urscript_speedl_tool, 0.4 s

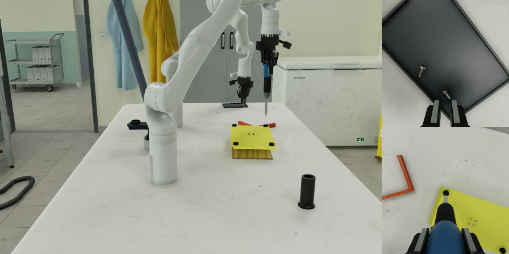R 328 233 1685, 0 100 1, 23 1 -97, 37. L 307 501 2299, 0 100 0, 60 0 80, 11. Camera 1303, 0 28 96, 100 1 0

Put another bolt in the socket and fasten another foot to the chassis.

speedl(in_tool([-0.002, 0.002, 0.069, 0.00, 0.00, 0.00]), a=5) # right
rq_move(255) # right
speedl(in_tool([0.000, 0.000, 0.000, 0.00, 0.00, 0.00]), a=5) # left
rq_move(222) # left
